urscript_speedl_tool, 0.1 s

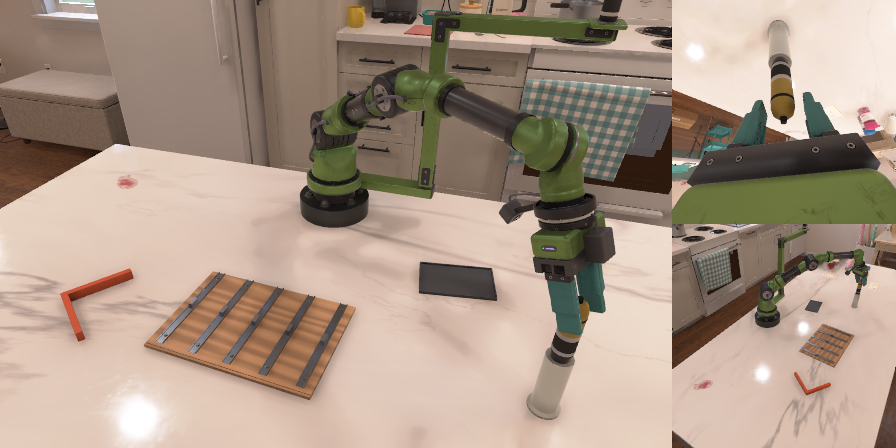R 312 438 466, 25 91 -32, 76 2 65, 52. Camera 632, 0 54 84, 100 1 0

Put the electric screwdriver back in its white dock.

speedl(in_tool([-0.064, -0.007, -0.137, 0.01, -0.20, 0.00]), a=5)
rq_move(114)
